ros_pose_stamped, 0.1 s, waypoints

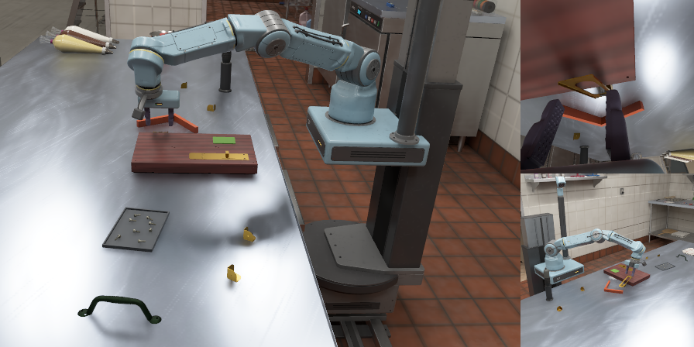R 687 267 76, 0 -29 -96, 100 1 0, 48. Base. Camera 566 1650 586, -12 -90 -43, -99 10 7
pose: {position: {x: 0.6867, y: 0.2671, z: 0.0757}, orientation: {x: 0.697, y: 0.703, z: -0.102, w: 0.102}}
gripper: {position: 0.0477}
base: {forward: 0.0000, left: 0.0000, turn_left: 0.000}

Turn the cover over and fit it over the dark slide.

pose: {position: {x: 0.6864, y: 0.2737, z: 0.0783}, orientation: {x: 0.691, y: 0.697, z: -0.132, w: 0.135}}
